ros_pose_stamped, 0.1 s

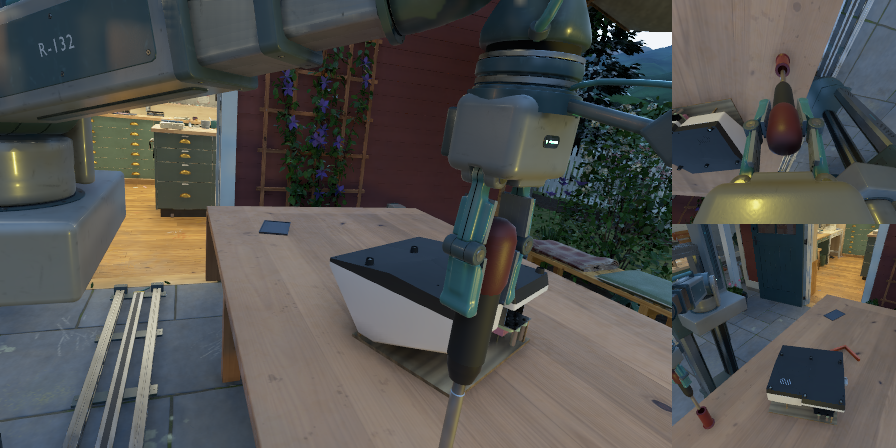R 465 -365 1050, 0 0 -100, -96 -27 0, 33. Base. Camera 261 -583 1163, 35 90 -26, 94 -33 10
pose: {position: {x: 0.4651, y: -0.3654, z: 1.0500}, orientation: {x: -0.796, y: 0.605, z: 0.003, w: 0.000}}
gripper: {position: 0.0335}
base: {forward: 0.0000, left: 0.0000, turn_left: 0.000}

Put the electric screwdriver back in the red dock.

pose: {position: {x: 0.4650, y: -0.3649, z: 1.0496}, orientation: {x: -0.796, y: 0.605, z: 0.003, w: 0.000}}
gripper: {position: 0.0154}
